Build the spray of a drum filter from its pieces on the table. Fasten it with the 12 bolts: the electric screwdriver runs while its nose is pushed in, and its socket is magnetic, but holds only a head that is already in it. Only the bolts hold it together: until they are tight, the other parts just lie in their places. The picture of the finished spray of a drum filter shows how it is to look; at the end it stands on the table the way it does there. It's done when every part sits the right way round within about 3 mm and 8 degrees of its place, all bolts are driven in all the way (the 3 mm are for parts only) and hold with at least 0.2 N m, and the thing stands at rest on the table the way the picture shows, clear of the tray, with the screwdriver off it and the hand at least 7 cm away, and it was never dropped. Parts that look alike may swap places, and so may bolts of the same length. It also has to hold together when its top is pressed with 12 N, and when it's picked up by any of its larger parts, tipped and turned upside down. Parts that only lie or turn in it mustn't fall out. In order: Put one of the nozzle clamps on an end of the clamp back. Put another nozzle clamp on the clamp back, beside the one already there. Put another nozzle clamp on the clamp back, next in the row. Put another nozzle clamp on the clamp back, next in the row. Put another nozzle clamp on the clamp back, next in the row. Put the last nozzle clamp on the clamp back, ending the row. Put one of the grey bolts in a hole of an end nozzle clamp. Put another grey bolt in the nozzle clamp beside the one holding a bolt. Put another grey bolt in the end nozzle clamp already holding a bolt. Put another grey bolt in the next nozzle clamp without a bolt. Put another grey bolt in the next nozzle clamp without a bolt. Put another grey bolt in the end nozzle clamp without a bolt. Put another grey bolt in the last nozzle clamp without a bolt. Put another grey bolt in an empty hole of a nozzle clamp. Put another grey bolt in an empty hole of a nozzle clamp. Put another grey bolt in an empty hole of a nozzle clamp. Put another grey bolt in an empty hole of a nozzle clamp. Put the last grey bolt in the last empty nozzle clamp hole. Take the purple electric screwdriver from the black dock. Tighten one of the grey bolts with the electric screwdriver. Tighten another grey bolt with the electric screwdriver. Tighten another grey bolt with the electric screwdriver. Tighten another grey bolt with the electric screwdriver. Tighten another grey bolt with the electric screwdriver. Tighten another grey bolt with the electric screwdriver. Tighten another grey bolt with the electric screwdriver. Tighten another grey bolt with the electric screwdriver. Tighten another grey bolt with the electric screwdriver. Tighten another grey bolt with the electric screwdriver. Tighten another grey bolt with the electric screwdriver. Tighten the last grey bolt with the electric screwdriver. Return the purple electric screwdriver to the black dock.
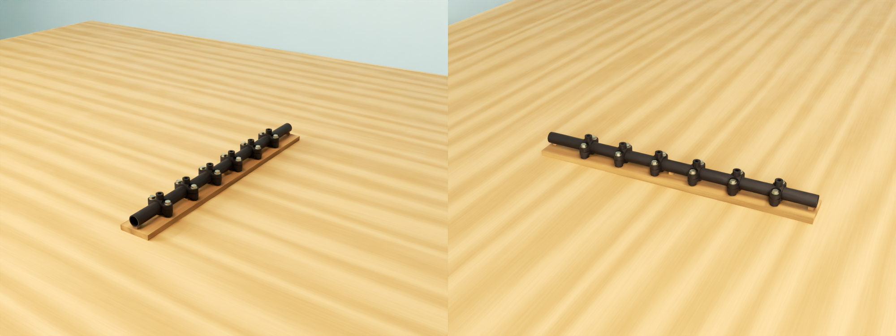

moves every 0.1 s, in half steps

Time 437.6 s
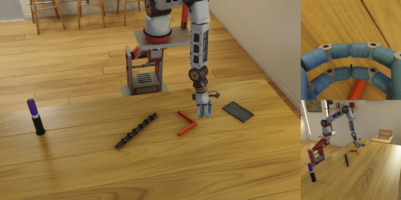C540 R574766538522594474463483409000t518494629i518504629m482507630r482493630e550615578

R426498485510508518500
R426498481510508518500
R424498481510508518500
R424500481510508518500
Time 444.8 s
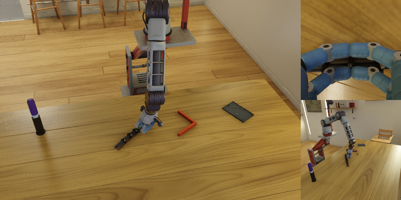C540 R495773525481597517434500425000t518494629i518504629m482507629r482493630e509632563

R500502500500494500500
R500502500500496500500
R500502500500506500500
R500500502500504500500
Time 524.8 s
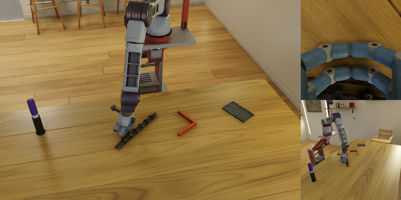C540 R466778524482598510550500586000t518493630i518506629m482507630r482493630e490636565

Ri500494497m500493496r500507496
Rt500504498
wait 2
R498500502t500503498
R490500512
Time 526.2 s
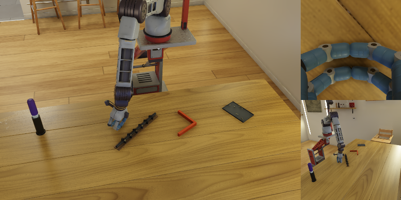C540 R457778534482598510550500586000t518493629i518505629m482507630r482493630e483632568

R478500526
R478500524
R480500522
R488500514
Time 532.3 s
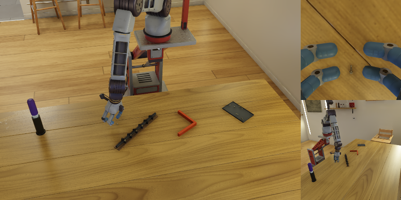C540 R451772540482598510550500586029t518477631i518523631m482523631r482477631e478626572

R502484498504500502500i500495500m500495500r500505500
R504482500510500506500i500495500m500495500r500505500
R506484500520500514500i500495500m500495500r500505500
R506488500530502527500t500502500i500496500m500496500r500504500
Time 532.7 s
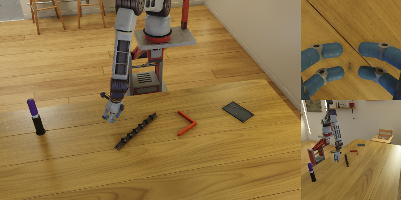C540 R451769540477596517550497586017t518483631i518517631m482517631r482483631e481625571

R506492498535502539500t500503500
R506492496537502551500t500500499i500497499m500497499r500503499
R508492494535502559500t500502498i500494497m500494497r500506497
R510496492529500563500t500504498i500492496m500491496r500508496
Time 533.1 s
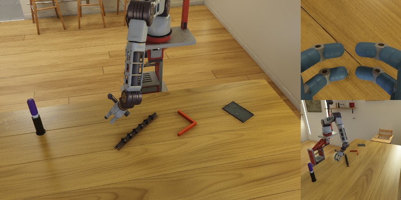C540 R452766540451578539554492584011t518485630i518512630m482513630r482488630e493637564

R510502494521498556500i500494497m500494497
R508508496515498544500t500500501i500504502m500504502r500496502
R506510498509498528500t500498502
R502512498504500516500i500506503m500506503r500494503
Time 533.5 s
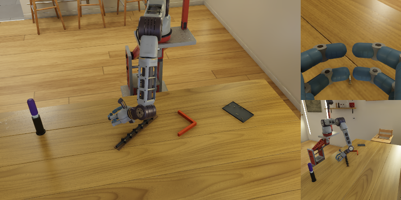C540 R453766540430554546554499584008t518487630i518511629m482511629r482489629e502651559

R500510500
hold
hold
hold
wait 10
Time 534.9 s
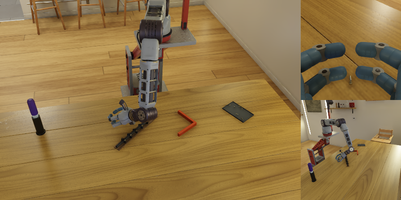C540 R453768540428552546555501584011t518486631i518514630m482514631r482486631e503654559

R502504498
R504508496
R504512496
R504512496
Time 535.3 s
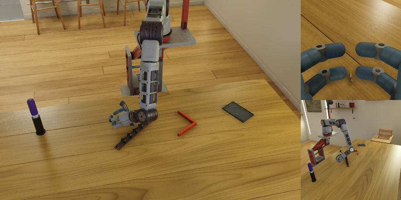C540 R454769539428552546555501584011t518486631i518514630m482514631r482486631e503655559

R504510496
R504510496
R504510496
R502510496
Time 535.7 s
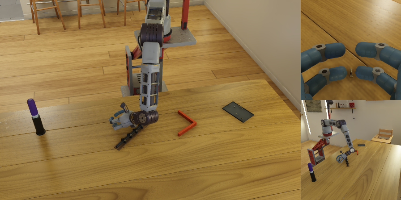C540 R455771538428552546555501584011t518486631i518514630m482514631r482486631e504658558

R500510498
R498510500
R500508500
R500506500
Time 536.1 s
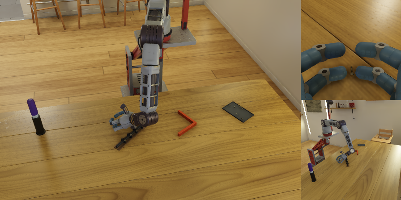C540 R455773538428552546555501584011t518486631i518514630m482514631r482486631e504660558

hold
R500504500
R500504500
R500504500
R500500500
hold
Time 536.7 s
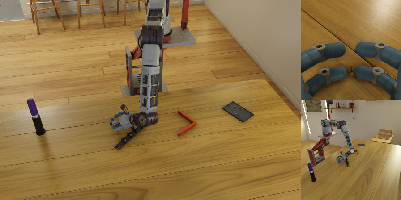C540 R454773538428552546555501584011t518486631i518514630m482514630r482486630e504660558

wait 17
R500504500
Rt500504500i500497500m500497500r500503500
Rt500506500i500495500m500495500r500505500
hold
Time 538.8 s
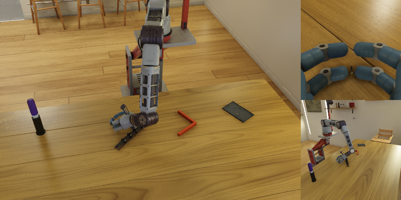C540 R455773538428552546555501584004t518491631i518511631m482512631r482489631e504660558

Rt500504500i500495500m500495500r500505500
Rt500503500i500495500m500495500r500505500
Rt500503500i500495500m500495500r500505500
Rt500499499i500499499m500498499r500501499
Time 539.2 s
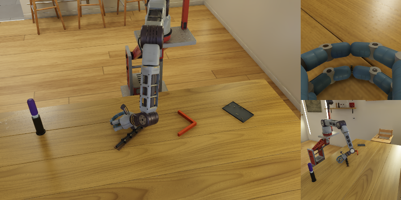C540 R455773538428553546555501584000t518493631i518507631m482510631r482492631e504660558

Rt500501498i500497497m500496497r500504497
Rt500503496i500494495m500493495r500507495
Rt500504497i500493495m500492495r500508495
Rt500502499i500496498m500495498r500505498
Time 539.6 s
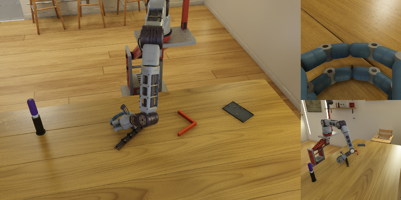C540 R455774538428552546555501584000t518493629i518505629m482509629r482494629e504661558

Ri500497499m500496499r500503499
hold
R500500502
hold
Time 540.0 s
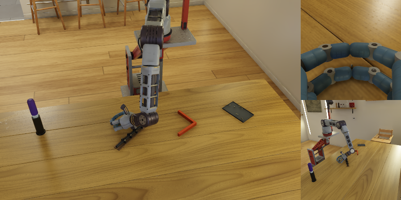C540 R455774538428553546555501584000t518493630i518506629m482508630r482493629e504660558

R500498502
R500496500i500497498
R500494500
Rm500497498
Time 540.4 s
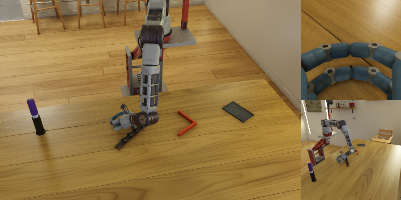C540 R455773538428552546555501584000t518493630i518506629m482508630r482494629e504660558

Ri500496498m500496498r500504498
Rt500503498i500496497m500495497r500505497
Rt500504498i500494497m500494497r500506497
Ri500493496m500493496r500507496
Rt500504498
Ri500495498m500495497r500505497
Rt500503499i500496499m500496498r500504498
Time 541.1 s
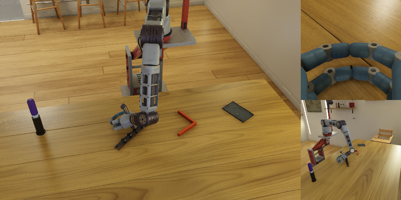C540 R455773538428552546555501584000t518494629i518505629m482508630r482494630e504660558

R500500500502498500500t500502499i500497498
R500502500i500497498m500497498r500503498
R500504500i500497498r500503498
R500504500t500501499i500498499m500498499r500502499
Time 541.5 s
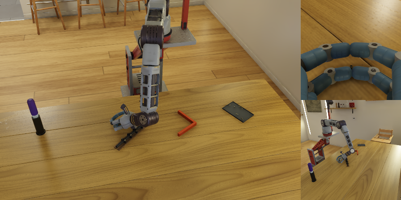C540 R455773538428552546554500584000t518493630i518506630m482508630r482494630e504660558

R500504500
R500506500
hold
hold
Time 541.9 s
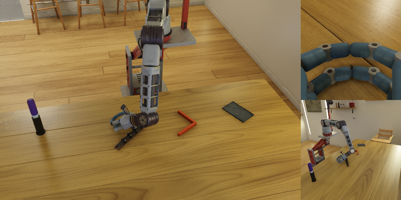C540 R455774538428552546554500584000t518493630i518506630m482508630r482493630e504661558

hold
R500502502
R500500502
R500498500
R500496500m500498499
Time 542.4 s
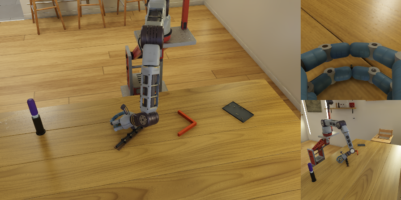C540 R455773538428552546554500584000t518493630i518506630m482508630r482493630e504660558

R500496500
hold
R500498500
hold
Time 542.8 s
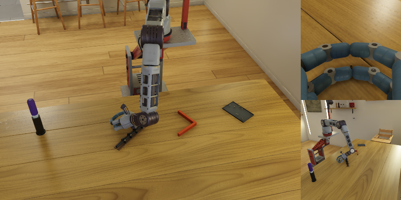C540 R455773538428552546554500584000t518493630i518506630m482508630r482494630e504660558

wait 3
Rt500502499i500497499m500497499
R500502500t500504498i500494497m500494497r500505497
R498504500t500505497i500493496m500493496r500507496
R498504500
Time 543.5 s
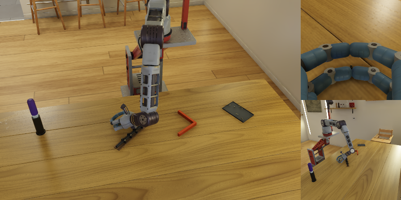C540 R455773538428552546554500584000t518494630i518505630m482508630r482494630e504660558

R498504500
Rt500502498i500496497m500495497r500505497
R500502500t500499500i500501499m500499499r500500499
Rt500497501i500504501m500502501r500497501
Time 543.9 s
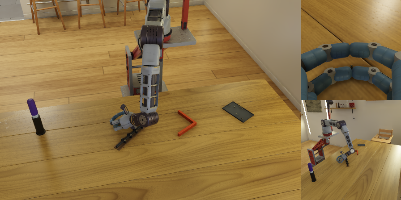C540 R454773538428552546554500584000t518493630i518506629m482508630r482494629e504660558

Rt500497501i500504501r500496501
Ri500503501r500496501
Rm500502501
Rt500498500i500503500m500503500r500497500
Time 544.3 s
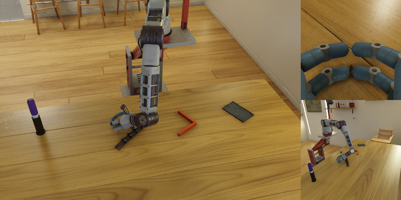C540 R454773538428552546554500584003t518490630i518509630m482510631r482490630e504661558

Rt500498500r500498500
Ri500502500r500499500
Rt500499500
Rt500498500i500502500m500502500r500498500
hold
Rt500498500
hold
R498498500
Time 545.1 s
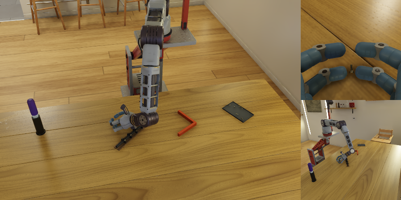C540 R454773538428552546554500584011t518486630i518513630m482514630r482486630e504661558

R498498502
hold
R498502502
hold
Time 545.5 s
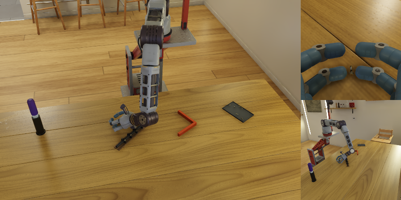C540 R454773538428552546554500584011t518486630i518514630m482514630r482486630e504660558

hold
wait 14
R500502500498502498500
R502504500496502496500t500503500i500498500m500498500r500502500
Rt500506500i500495500m500495500r500505500
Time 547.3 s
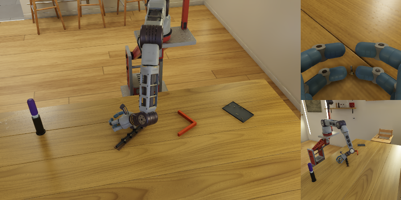C540 R454774538429553546555500584010t518486630i518513630m482514630r482486630e503660558

hold
Rt500504500i500495500m500495500r500505500
Rt500503500i500495500m500495500r500505500
Rt500503500i500495500m500494500r500505500
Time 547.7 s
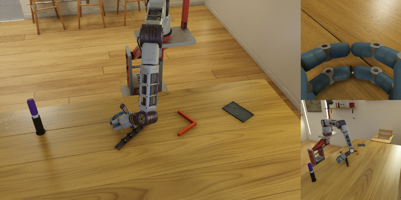C540 R454773538429554546555500584000t518493631i518508630m482511631r482492631e503659558

Rt500503500m500497500r500500499
Rt500500499i500498498m500496498r500503498
R498504500t500502497i500495496m500493496r500506496
Rt500504496i500493494m500491494r500508495
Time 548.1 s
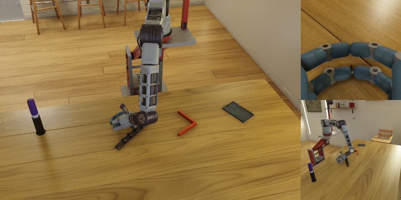C540 R454774538429554546555500584000t518493630i518506630m482510631r482493630e503659558

Rt500503498i500495497m500494497r500505498
Rt500501499i500497498m500496498r500504498
hold
hold
R498500500t500502499
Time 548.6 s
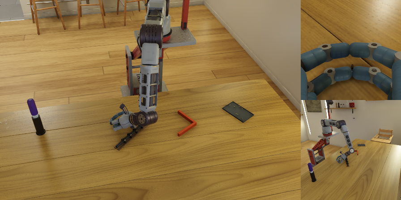C540 R454774538429554546555500584000t518493630i518505629m482509630r482494629e503659558

R498498500
R498496500
R500494500
hold
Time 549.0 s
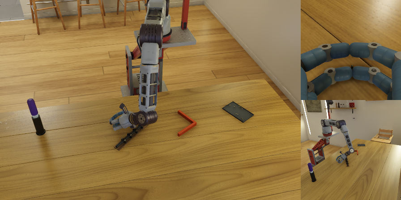C540 R454773538429554546555501584000t518493630i518505629m482509630r482494629e503659558

R500498500i500496498m500496498r500504498
Rt500503498m500495497
Ri500495497m500494497r500505497
Rt500504498i500494497r500506497
